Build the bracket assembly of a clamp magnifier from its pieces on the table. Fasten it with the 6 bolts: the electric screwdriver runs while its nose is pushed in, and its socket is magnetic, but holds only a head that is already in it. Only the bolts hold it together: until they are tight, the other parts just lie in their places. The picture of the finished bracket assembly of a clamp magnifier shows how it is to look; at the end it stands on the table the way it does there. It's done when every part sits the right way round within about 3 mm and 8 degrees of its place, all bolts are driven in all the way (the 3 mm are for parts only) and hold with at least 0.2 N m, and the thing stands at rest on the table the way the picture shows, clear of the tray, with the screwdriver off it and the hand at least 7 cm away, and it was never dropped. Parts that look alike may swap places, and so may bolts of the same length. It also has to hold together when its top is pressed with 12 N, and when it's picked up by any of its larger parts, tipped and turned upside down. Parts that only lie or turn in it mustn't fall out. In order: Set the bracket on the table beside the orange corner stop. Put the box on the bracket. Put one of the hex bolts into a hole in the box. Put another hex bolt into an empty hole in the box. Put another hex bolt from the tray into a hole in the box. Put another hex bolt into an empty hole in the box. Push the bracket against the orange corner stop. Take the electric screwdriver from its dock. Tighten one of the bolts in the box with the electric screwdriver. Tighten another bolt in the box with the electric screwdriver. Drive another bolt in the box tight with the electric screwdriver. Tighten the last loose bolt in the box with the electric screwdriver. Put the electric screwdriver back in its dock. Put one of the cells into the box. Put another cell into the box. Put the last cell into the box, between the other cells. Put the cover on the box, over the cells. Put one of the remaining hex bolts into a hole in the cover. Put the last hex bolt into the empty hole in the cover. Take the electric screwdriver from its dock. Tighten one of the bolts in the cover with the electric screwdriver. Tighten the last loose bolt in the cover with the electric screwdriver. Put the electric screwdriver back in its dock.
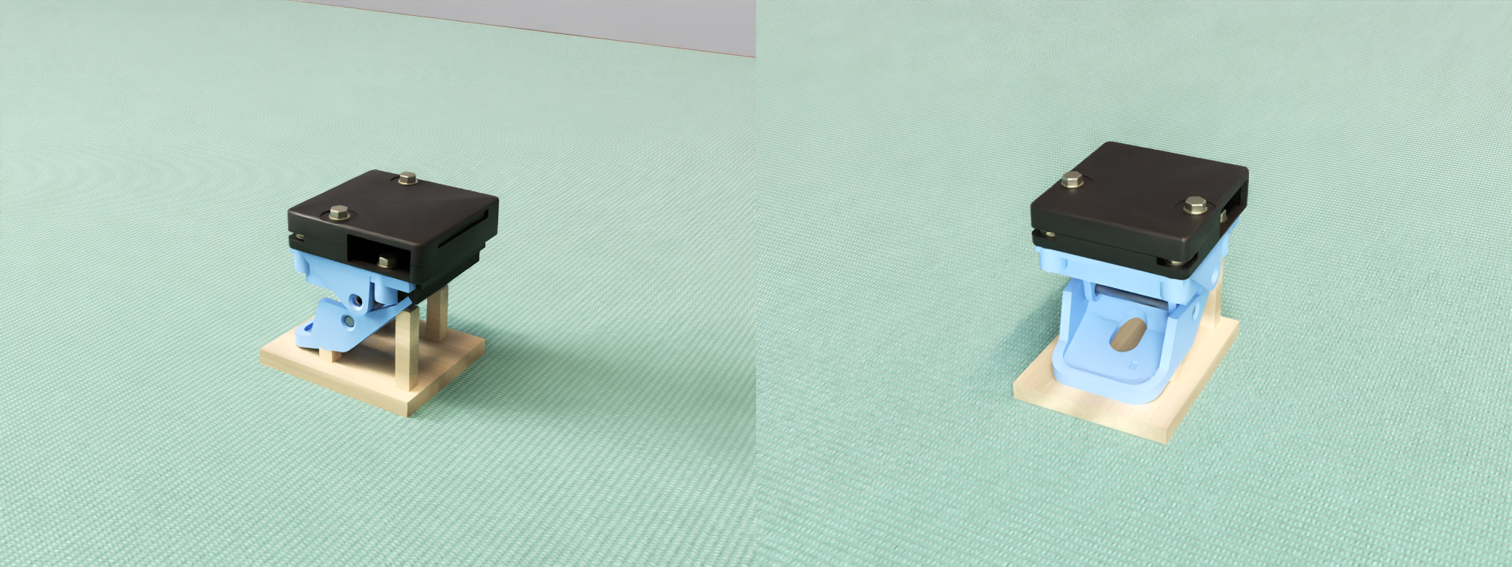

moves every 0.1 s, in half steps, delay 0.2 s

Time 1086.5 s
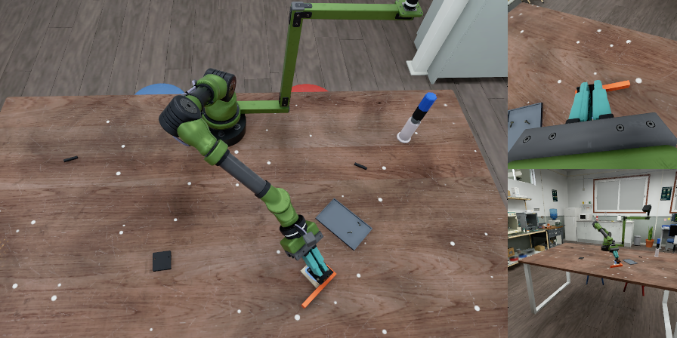C559 R546731310553561441425501434009e457657379

R499516498
R500510500501500502500
R498506501502500503500
R498506501506500506500
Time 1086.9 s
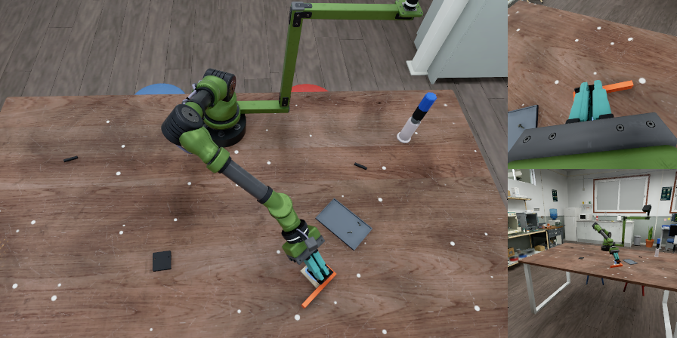C559 R547735309552562441425501434009e458662376

R500506500510500510500e541468512
R500506500511500512500
R501502497509500509500
hold
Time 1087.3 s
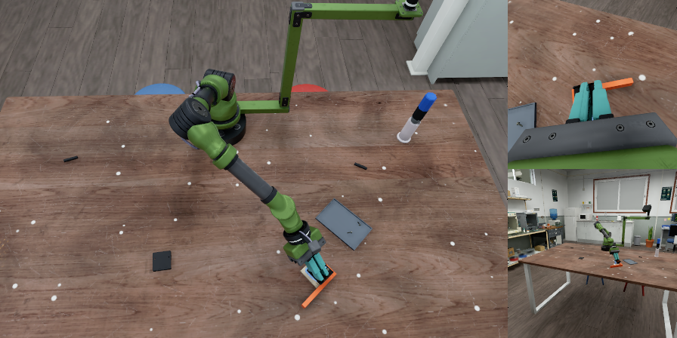C559 R547736309549568445425500434009e463658378

hold
hold
hold
hold
hold
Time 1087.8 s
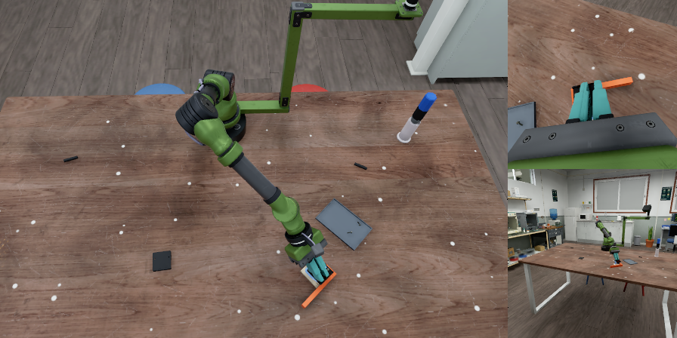C559 R547736308547570447425500434009e467655379

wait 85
R500500500500500500505
R500500500500500500504
hold
hold
hold
hold
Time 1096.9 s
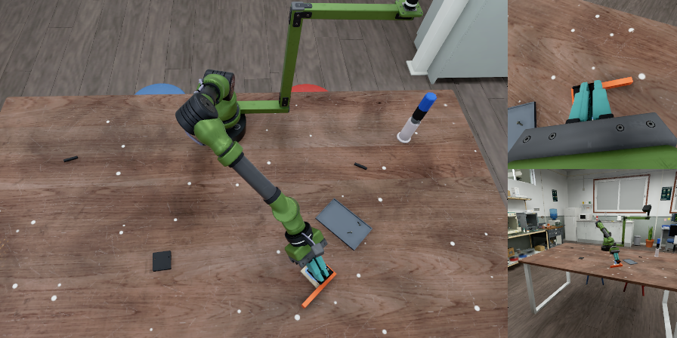C559 R547736308547570447425500434012e467655379

hold
R500498500
R500494500
R502482503
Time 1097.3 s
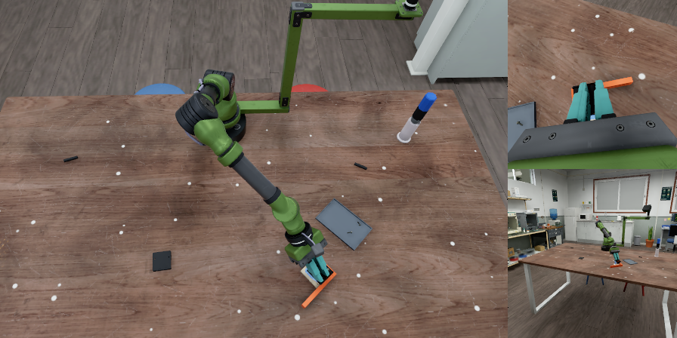C559 R547736308547570447425500434013e467655379

R503468510501498502521
R513460532502496503500
R524462560503494505500
R534470582507492508500
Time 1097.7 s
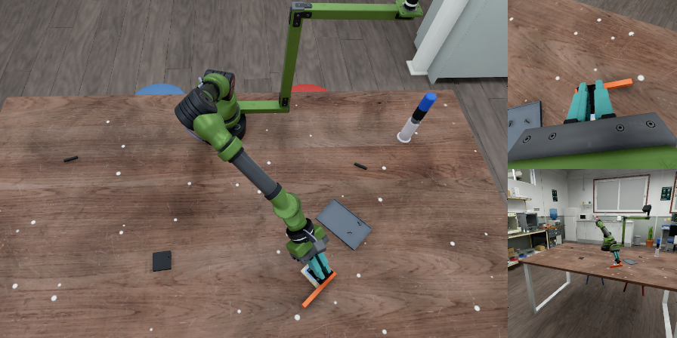C559 R548731310547571447426500433014e467653380

R540482597508490510500
R543492602508490510500
R544494604508490510500e525472528
R544494604508490510500
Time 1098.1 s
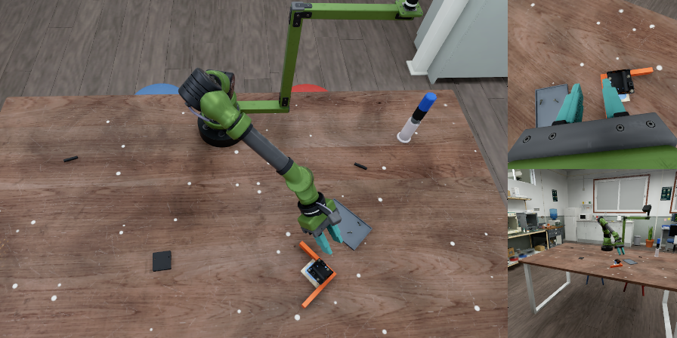C559 R557725331546576454431498428034e471642389

R542496605505488509500
R543500602507488508500
R542502600508490510500e528492514
R544502599508488510500
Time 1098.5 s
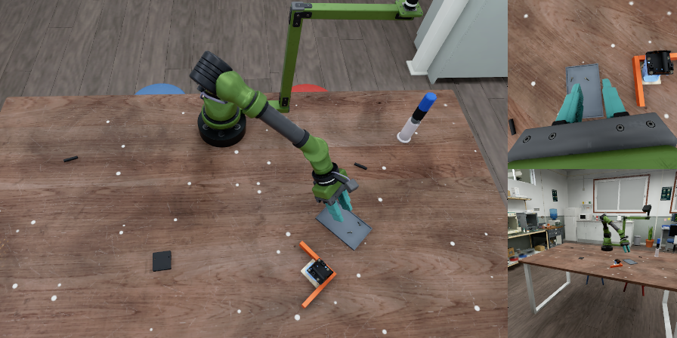C559 R565724351544581460436497423034e476638394

R542504600507488508500
R541508603507488508500
R542512605508488507500
R544518604508488507500
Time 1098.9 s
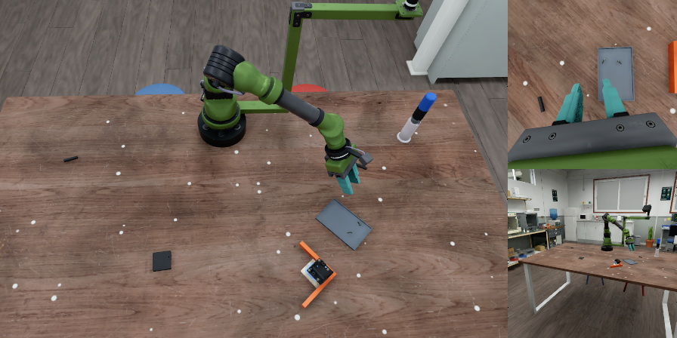C559 R574725373542585468443497418034e483636397

R545522601507488508500
R540530592506490506500e555522497
R533540580506490506500
R523540558505492504500
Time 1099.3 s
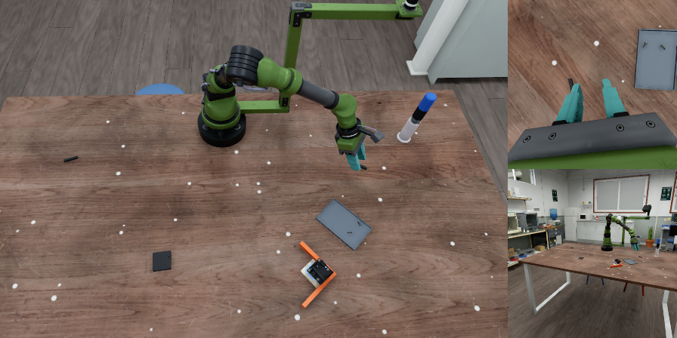C559 R584729395539589476451498413034e494637399

R514532533504496503500
R506518515
R503508505
hold
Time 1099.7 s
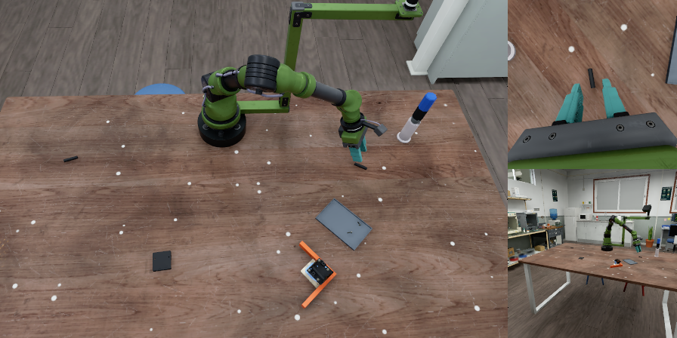C559 R588737406537591481454500411034e504642398

hold
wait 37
R502502499500500500496
R507506496
R516516491
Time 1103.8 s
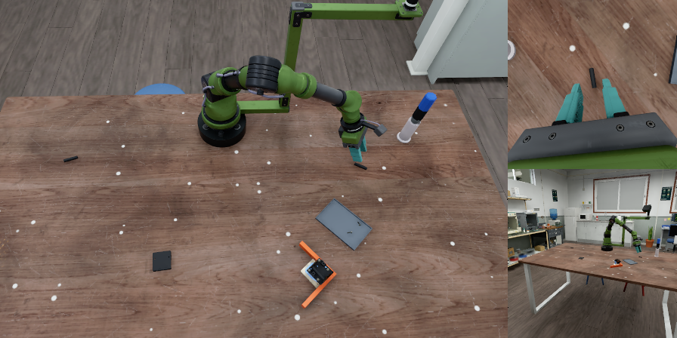C559 R588737406537591481455500411034e504643398

R525528488
R533536486500500500496
R534538483
R528534484500500500496
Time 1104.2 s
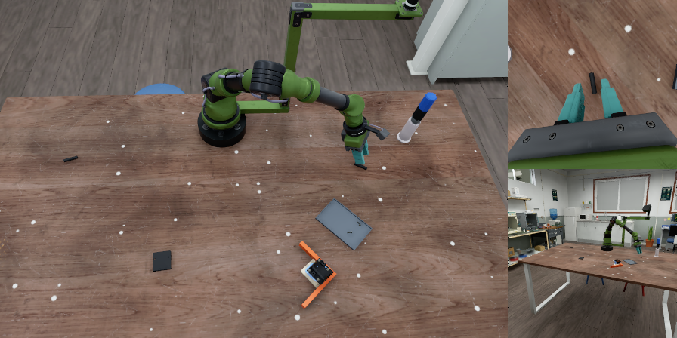C559 R592741405537591481455500411030e508646397

R517526490
R509518495
R504510500
R502506499
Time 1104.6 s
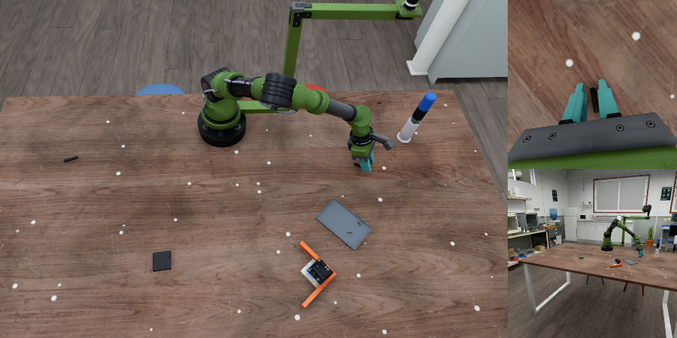C559 R597748402537591481454500411022e514653395

hold
R500500500499500498503
hold
hold
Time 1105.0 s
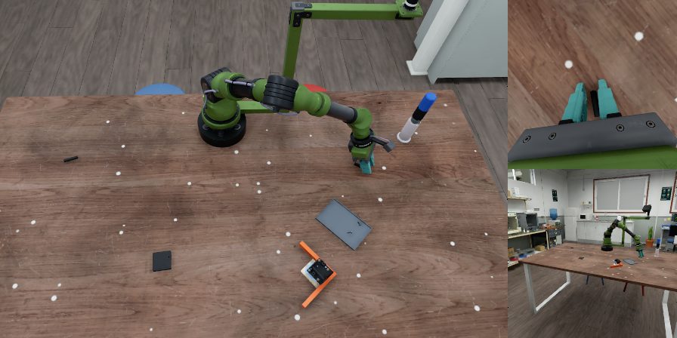C559 R598750402537591481455500411022e515654395

hold
R500500500500500500496
hold
hold
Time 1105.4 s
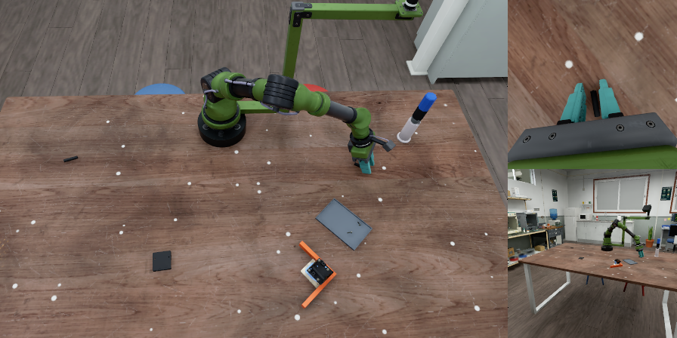C559 R598750402538590480455500411025e515653395

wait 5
R500500500500500500503
hold
hold
hold
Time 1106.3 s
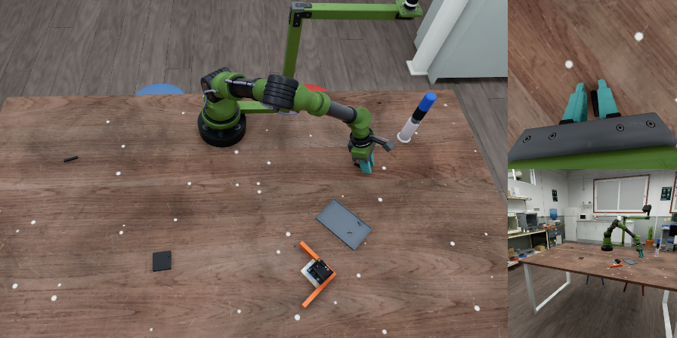C559 R598750402538590480455500411021e515653395

R500500500500500500495
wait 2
R500500500500500500506
R500500500500500500496
hold
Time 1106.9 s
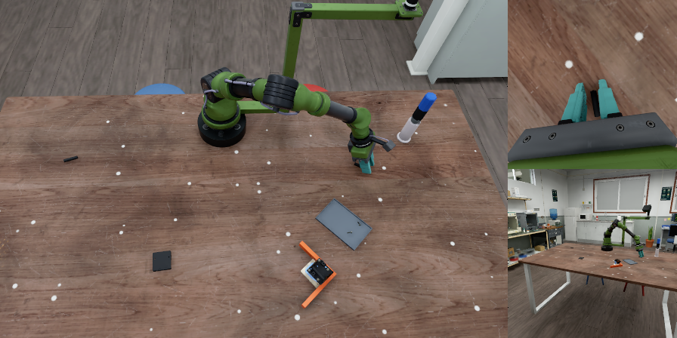C559 R598750402538590480455500411019e515653395

hold
hold
hold
R500500500500500500496
hold
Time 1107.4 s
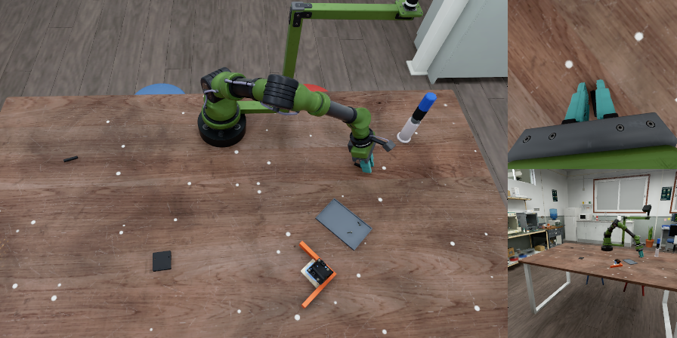C559 R598750402538590480455500411015e515653395

R500500500500500500497
hold
hold
hold
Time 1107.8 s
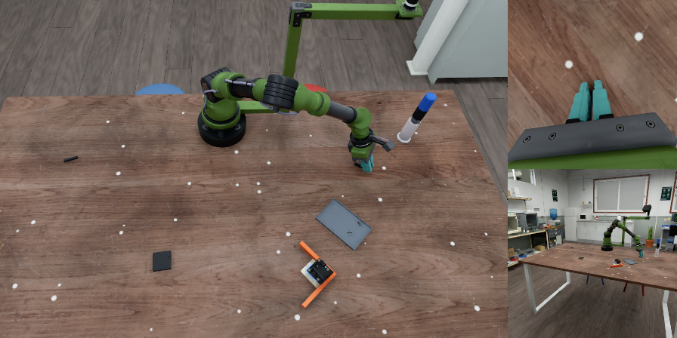C559 R598750402538590480455500411010e515653395

R500500500500500500497
R500500500500500500506
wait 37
R500496500
R499490498
R495478491499502498500
